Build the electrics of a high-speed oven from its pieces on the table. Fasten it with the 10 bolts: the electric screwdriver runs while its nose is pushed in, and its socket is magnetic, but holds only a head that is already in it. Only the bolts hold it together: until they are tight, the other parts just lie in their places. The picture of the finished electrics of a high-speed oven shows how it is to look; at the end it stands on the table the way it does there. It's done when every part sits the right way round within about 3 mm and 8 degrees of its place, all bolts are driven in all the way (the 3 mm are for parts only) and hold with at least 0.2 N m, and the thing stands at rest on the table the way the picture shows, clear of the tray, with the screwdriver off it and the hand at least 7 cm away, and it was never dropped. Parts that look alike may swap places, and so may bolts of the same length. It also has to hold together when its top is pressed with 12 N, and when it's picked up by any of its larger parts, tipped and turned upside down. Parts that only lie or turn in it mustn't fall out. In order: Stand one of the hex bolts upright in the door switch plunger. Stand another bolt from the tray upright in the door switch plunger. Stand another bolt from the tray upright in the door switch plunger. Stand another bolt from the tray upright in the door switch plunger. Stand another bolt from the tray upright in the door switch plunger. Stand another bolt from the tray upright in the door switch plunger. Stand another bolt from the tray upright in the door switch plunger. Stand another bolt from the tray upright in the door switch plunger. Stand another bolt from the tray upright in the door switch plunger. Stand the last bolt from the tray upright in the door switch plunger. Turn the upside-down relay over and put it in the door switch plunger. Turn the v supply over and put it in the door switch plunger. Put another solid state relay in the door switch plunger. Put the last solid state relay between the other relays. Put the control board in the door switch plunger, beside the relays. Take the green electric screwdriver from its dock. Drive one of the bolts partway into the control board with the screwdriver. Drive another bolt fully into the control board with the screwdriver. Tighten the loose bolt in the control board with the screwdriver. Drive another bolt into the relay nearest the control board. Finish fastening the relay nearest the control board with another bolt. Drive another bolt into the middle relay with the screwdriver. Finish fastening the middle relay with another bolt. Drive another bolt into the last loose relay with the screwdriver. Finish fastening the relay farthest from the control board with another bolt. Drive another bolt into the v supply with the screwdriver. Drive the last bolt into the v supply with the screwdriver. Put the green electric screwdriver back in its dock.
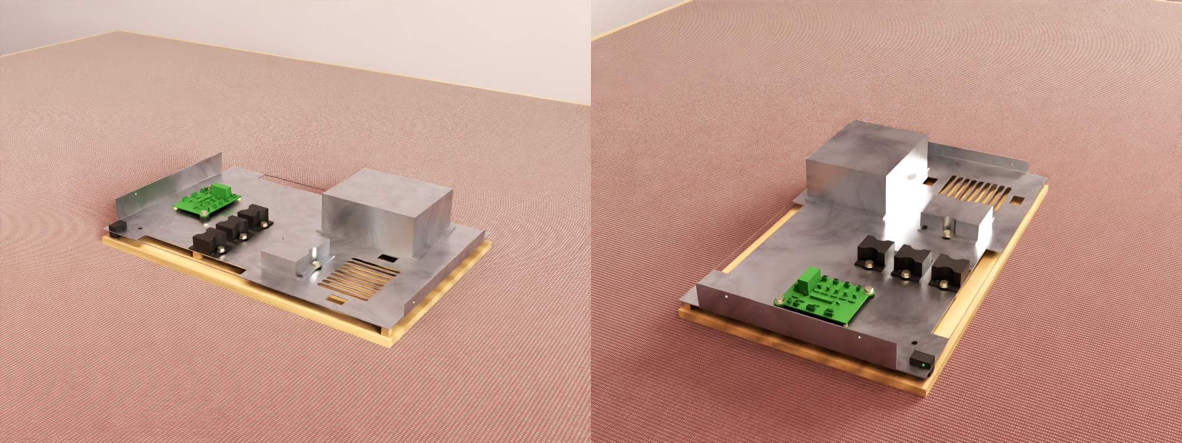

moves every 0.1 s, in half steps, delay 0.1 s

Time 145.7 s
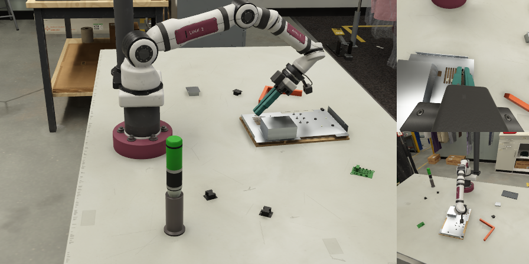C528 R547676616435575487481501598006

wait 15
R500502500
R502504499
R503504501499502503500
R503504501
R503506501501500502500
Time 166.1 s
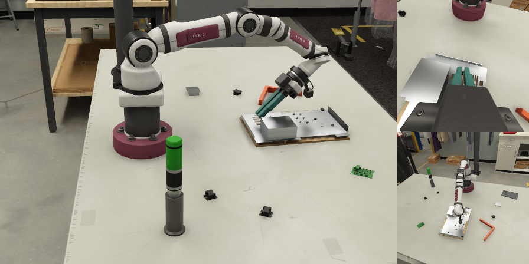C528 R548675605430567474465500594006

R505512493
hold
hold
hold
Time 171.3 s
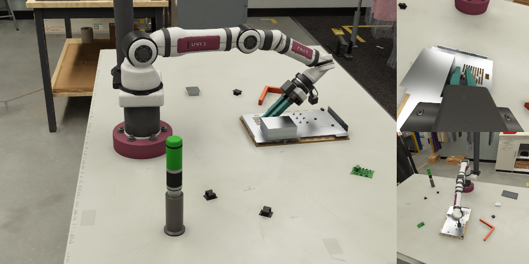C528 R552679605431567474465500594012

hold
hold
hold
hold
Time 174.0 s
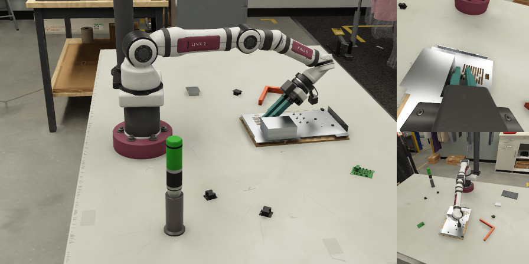C528 R552679605431567474465500594012

hold
hold
hold
hold
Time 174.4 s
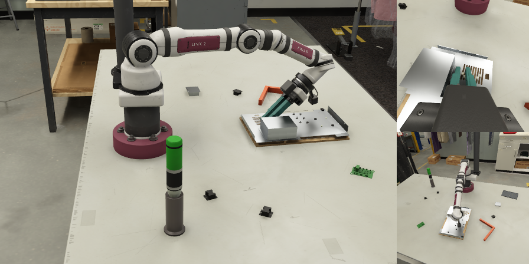C528 R552679605431567474465500594012

hold
hold
hold
hold
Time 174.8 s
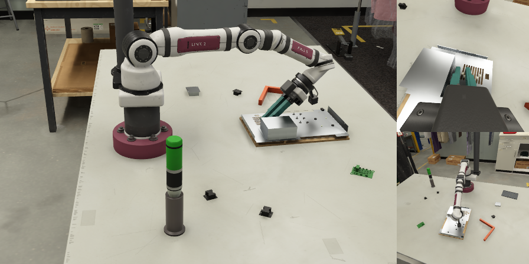C528 R552679605431567474465500594012

hold
hold
hold
hold
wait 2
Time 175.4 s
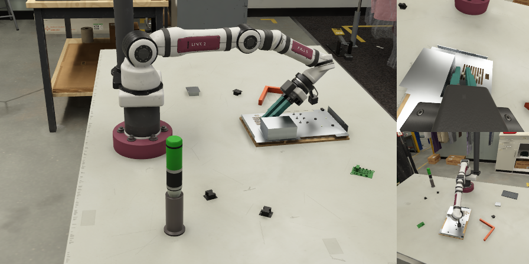C528 R552679605431567474465500594012

hold
hold
hold
hold
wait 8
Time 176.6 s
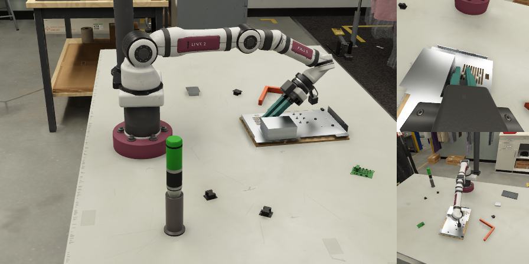C528 R552679605431567474465500594012

hold
hold
hold
hold
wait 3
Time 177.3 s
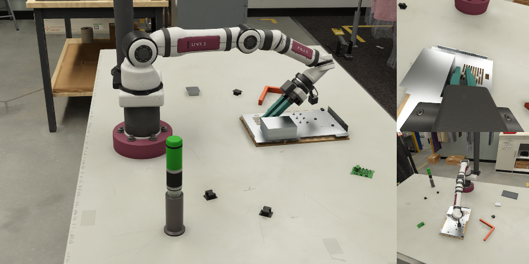C528 R552679605431567474465500594012

hold
hold
hold
hold
hold
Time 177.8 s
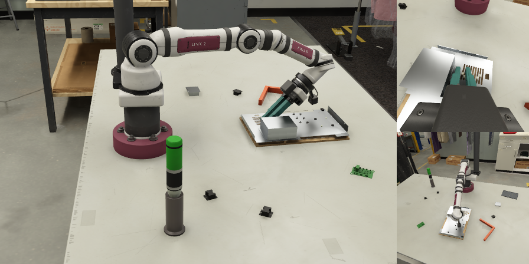C528 R552679605431567474465500594012

hold
hold
hold
hold
hold
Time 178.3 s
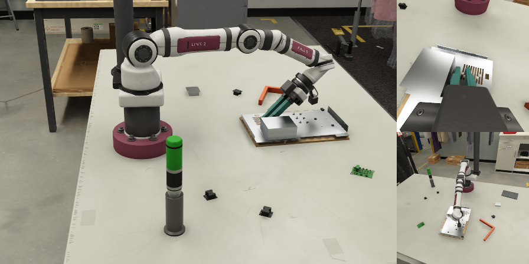C528 R552679605431567474465500594012

hold
hold
hold
hold
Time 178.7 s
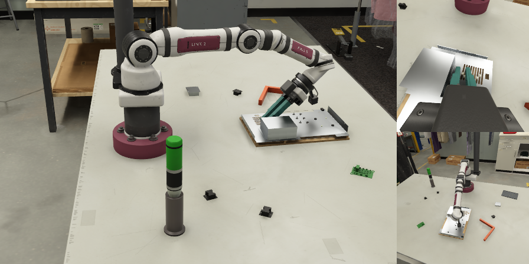C528 R552679605431567474465500594012

hold
hold
hold
hold
R500498500
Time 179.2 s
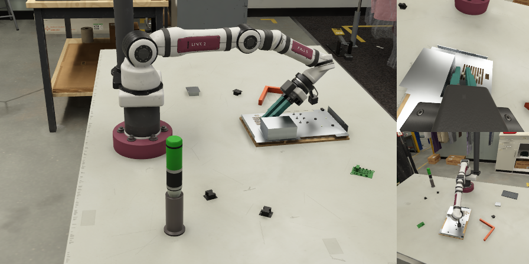C528 R552679605431567474465500594012

R501492502
R499482507500498500500
R495474516502498499500
R491476527506502499500
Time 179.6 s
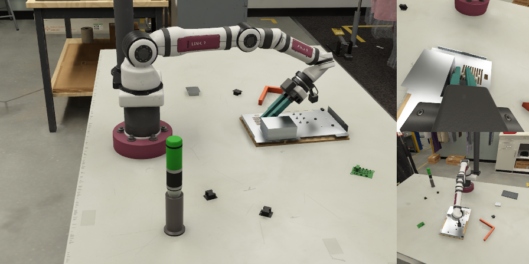C528 R552676606431567473464500593012

R492482533511506499500
R493486535516516501500
R493490535520526504500
R494492532520530504500
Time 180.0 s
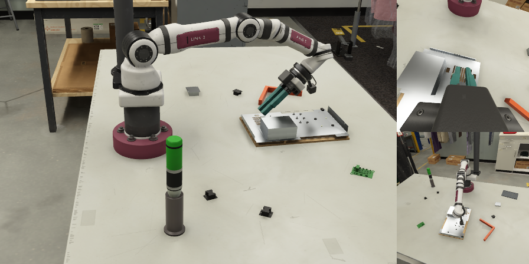C528 R550673613429569486472491596012

R496492533521532505500
R494494532521532505500
R492494533519532506500
R494494532517532507500
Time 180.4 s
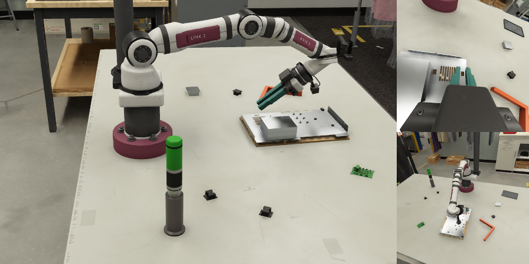C528 R549671621427567512495476597012

R495494534518532509500
R495494534516534510500
R493494535513534509500
R493494535512534510500
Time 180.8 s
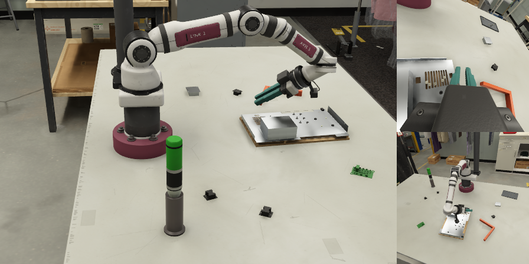C528 R547670628429559538520465592012

R491494536513534512500
R491494536511534513500
R493494535509534513500
R488492535507532514500
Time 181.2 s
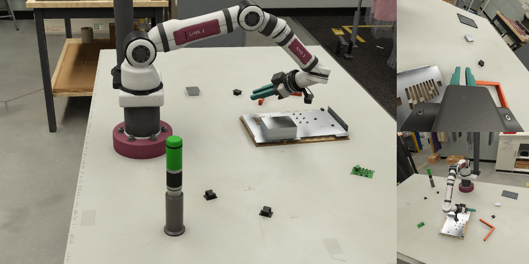C528 R546669636437549560546461580012

R487492536504534513500
R485494537503534514500
R484496539500534513506
R480496541496532513500
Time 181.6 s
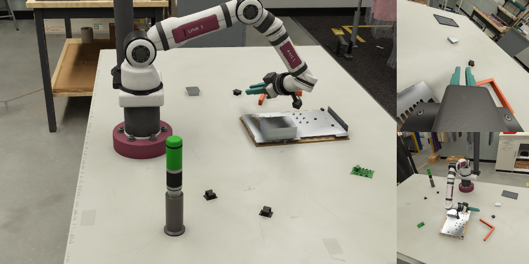C528 R543667644449541576568465564012

R477494543494532514500
R473494545490534512500
R467496546487532509500
R459496547483530506500
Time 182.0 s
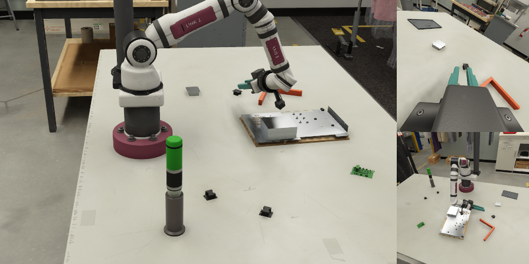C528 R536666655468543584587477545018

R454494552479528504500
R445496552474524497500
R438498551471520492500
R433500549472514489500
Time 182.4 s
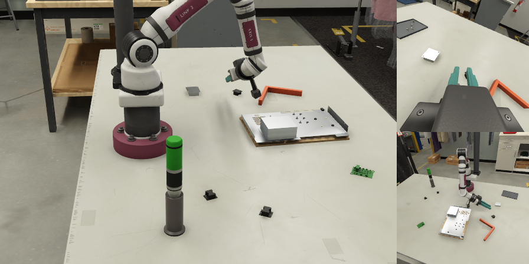C528 R527666665483557581593482532018

R428500547471510488500
R423498543471508483500
R418498537471506483500
R415500531473504487500
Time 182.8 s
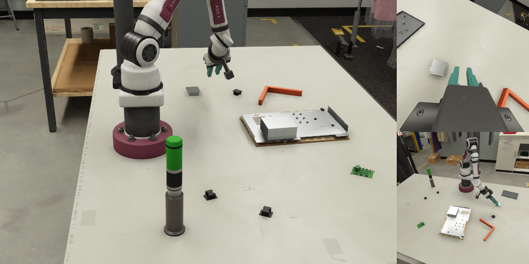C528 R508666676499576565593478528018

R415500527474504488500
R411500524476504492500
R409500519478506496500
R407500515477508498500
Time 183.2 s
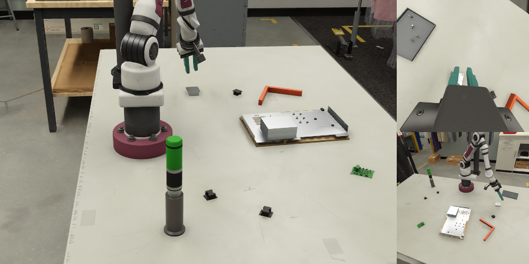C528 R491665680506586551593476529018

R409500510476510501500
R411504505476514501500
R411506500475516504500
R414506498476518510500
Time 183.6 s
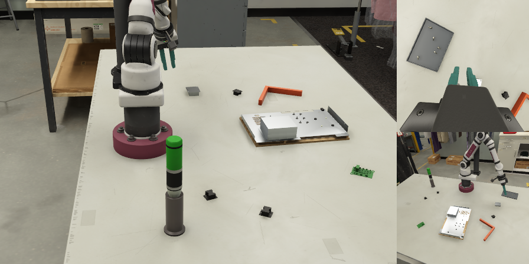C528 R472665682511593534595480523018

R418506497474520515500
R425506497475520517500
R429512497476516519500
R436526498480508514500
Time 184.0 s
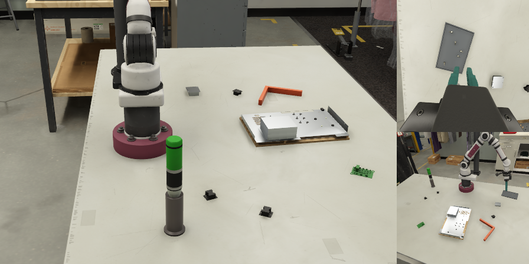C528 R454666681505599514599493512018

R446540500485502510500
R467548501489498505500
R487548502492498502500
R499540503496500500500
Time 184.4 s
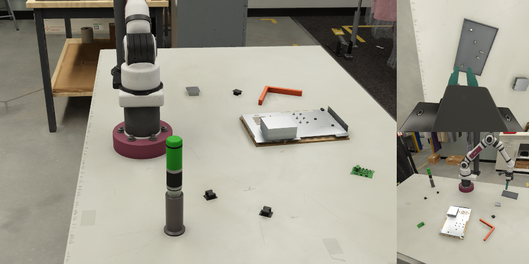C528 R443676680500600502599500511018

R502528504497500499500
R502518504
R503512501498500501500
hold
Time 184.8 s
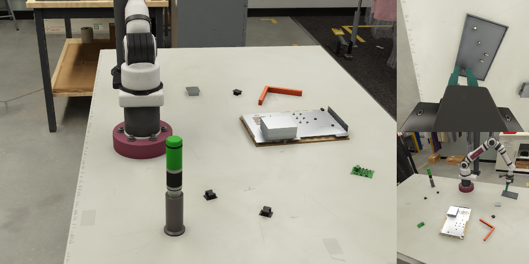C528 R443680680500600499599500511018

hold
hold
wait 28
R500500500500500500493
R501504502
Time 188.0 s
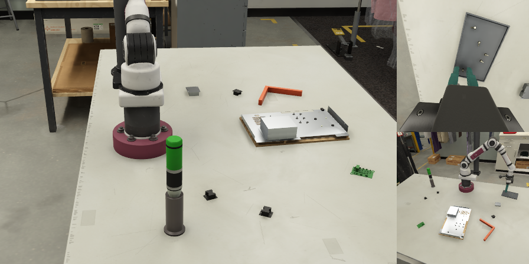C528 R444680680500600499599500511018

R502508504
R502510504
R501512502
R501512502
